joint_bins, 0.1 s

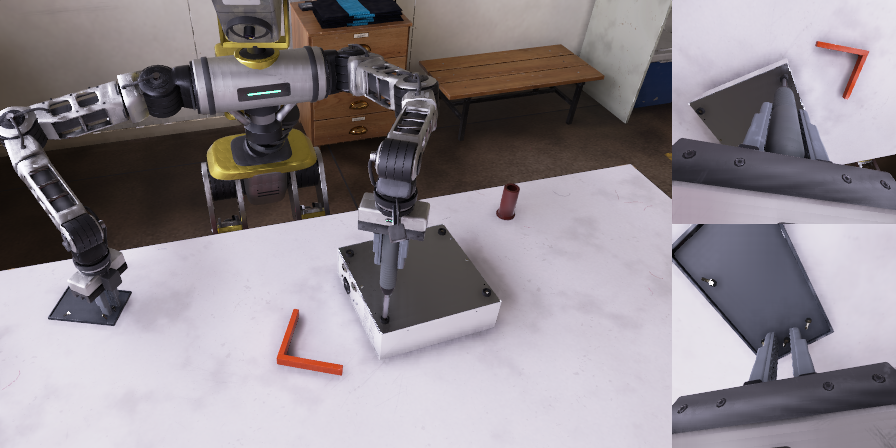R joints 63 82 -85 109 -101 71 159, 351 -400 776, -1 0 -100, -77 64 1, 16. L joints 103 13 -93 44 -81 99 1, 592 139 1010, 0 0 -100, -50 -86 0, 30. Torso joints 355. Base. Camera 1271 -139 1710, -74 19 -65, 25 97 0

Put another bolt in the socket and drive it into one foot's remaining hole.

128 128 128 128 128 128 128 37 128 128 128 127 128 128 128 0 128 128 128 128
